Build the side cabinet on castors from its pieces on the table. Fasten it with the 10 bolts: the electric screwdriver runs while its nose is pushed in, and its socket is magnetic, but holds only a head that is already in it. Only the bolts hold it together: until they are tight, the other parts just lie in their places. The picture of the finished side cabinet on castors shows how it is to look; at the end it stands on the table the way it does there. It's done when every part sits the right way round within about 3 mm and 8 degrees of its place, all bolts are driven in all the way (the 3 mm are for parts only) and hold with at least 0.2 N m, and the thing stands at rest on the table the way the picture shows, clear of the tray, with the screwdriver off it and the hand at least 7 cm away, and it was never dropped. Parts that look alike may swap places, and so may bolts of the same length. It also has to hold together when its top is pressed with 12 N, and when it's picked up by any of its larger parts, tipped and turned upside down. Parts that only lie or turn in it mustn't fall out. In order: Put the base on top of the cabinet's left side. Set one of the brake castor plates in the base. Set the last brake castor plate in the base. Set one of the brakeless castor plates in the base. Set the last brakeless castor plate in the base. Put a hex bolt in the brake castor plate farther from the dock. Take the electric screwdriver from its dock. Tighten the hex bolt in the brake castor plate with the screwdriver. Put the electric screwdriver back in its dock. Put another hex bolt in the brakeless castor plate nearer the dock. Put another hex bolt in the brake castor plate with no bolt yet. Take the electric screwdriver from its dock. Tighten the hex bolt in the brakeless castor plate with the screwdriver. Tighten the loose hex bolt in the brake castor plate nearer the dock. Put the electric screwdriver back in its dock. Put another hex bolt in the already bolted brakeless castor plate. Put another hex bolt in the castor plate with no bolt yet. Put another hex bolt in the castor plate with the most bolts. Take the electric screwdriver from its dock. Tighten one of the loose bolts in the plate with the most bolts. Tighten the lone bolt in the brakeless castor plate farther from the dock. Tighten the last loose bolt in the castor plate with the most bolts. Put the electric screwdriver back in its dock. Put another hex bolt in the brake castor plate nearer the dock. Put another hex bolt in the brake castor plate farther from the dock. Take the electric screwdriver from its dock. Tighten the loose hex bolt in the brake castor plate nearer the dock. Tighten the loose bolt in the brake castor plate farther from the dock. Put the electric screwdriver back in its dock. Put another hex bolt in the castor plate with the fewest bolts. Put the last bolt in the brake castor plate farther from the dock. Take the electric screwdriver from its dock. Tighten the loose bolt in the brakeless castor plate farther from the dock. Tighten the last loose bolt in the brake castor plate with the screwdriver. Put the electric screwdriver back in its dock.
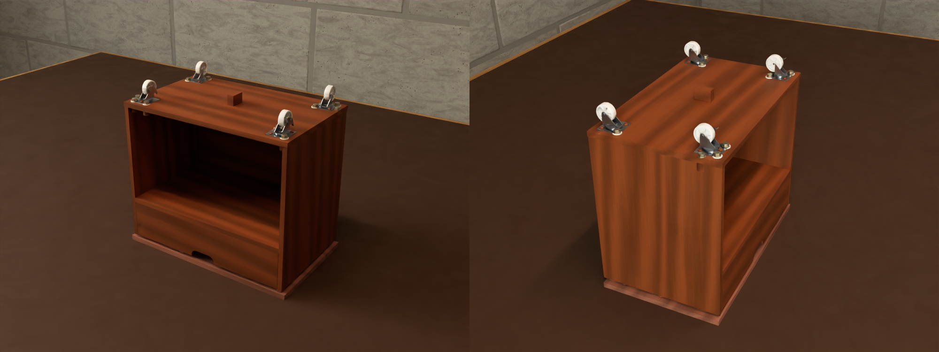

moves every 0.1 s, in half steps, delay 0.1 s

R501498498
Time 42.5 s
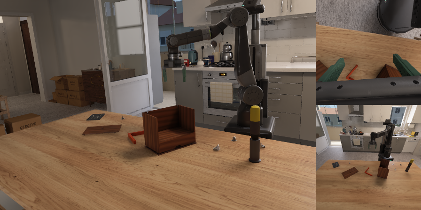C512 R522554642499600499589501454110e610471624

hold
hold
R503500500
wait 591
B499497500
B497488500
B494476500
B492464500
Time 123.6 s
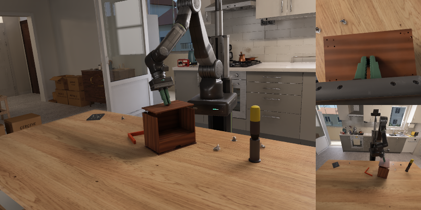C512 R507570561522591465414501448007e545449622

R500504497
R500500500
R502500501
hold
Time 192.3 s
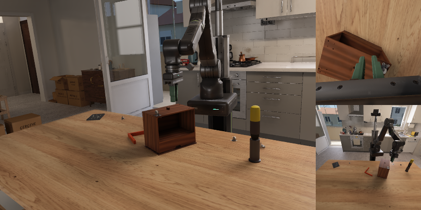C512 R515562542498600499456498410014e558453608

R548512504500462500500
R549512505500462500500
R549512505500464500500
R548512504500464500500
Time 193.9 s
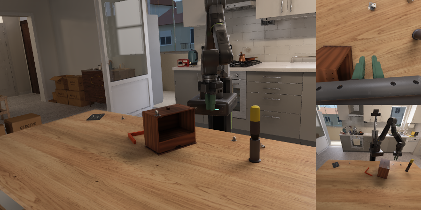C512 R556576548499600498563499422014e576450608

R542522515501462498500
R543524513500464500500
R543524513500464500500
R540526513500464500500
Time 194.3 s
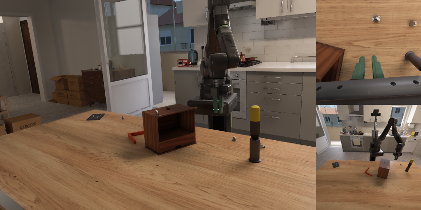C512 R566582550499600498582500443014e581451607

R537526514498464499500
R536528515498462499500
R535530514500462500500
R535532514500464500500
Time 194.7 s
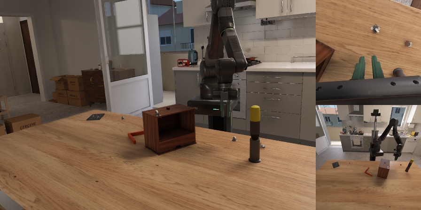C512 R574588553500600497595499468014e586453604

R533534513500464500500
R530536513500464500500
R527538511500464500500
R523538510500464500500
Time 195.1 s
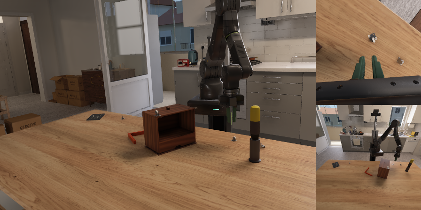C512 R581596555500600498600500496014e591457600

R518538509500466500500
R513536510501470498500
R508530506500476497500
R505524504498482499500
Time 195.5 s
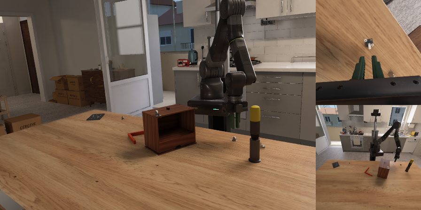C512 R586604557500600498598500522014e594462594

R502522504
R501518506
R500508503500500500500
hold
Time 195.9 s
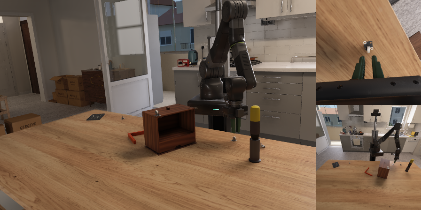C512 R586610557501600498595500530014e596465591

hold
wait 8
R499502504
R498512509502500501500
R499520512
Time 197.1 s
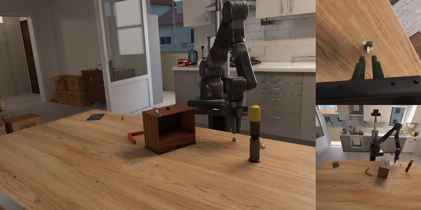C512 R586610557501600498595500530014e596466590

R498522509
R498518506
R499514504
R499508502
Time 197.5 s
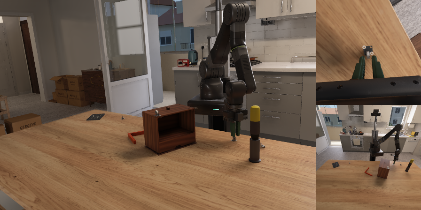C512 R586615559500600499595500530014e597469587

R500504500
hold
R500500503
R499500502500500500496
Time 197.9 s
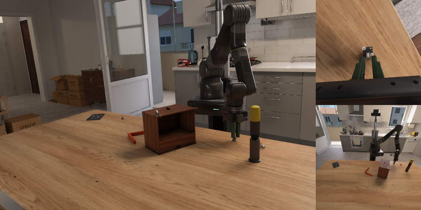C512 R586616559500600499595500530014e597470586

hold
hold
hold
hold
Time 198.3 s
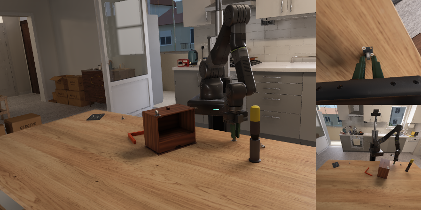C512 R586617559500600499595500530010e597470586

R499498504500500500497
hold
R499500502500500500497
hold
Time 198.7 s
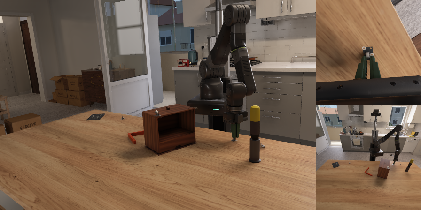C512 R586617559500600499595500530006e597470586

hold
R499498502500500500505
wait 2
R500500503
hold
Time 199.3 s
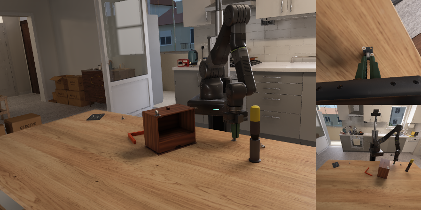C512 R586617559500600500595500530005e597470586

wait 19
R499498502
R498486503500502500500
R496470502500506500500
R493462502500514500500
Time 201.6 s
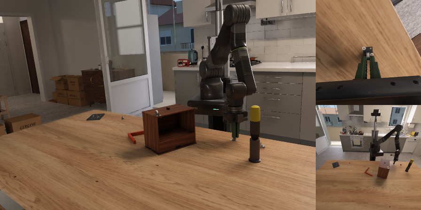C512 R586616559500600500596500529006e597470587

R492464504500526500500
R489466504500534500500
R488466503500536500500
R485466503500536500500
